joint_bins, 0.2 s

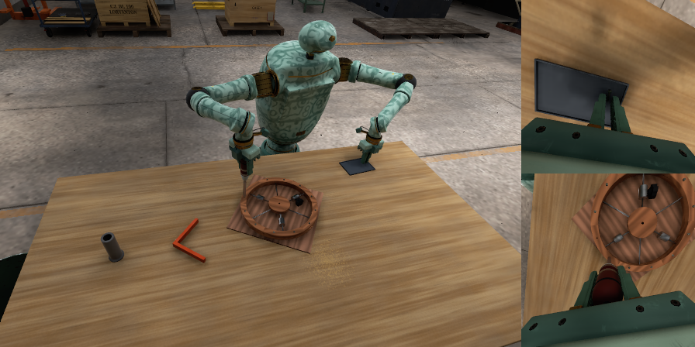R joints 135 85 -111 100 -122 123 -132, 438 -486 947, -2 11 -99, 97 25 0, 35. L joints 108 39 -114 112 -119 82 -137, 473 168 779, 0 1 -100, 12 99 1, 11. Torso joints 211. Base. Camera 1128 -873 1631, -62 41 -66, 50 86 6

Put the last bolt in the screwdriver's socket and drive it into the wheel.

126 128 127 128 130 124 130 57 126 128 128 127 128 126 127 25 128 128 128 128
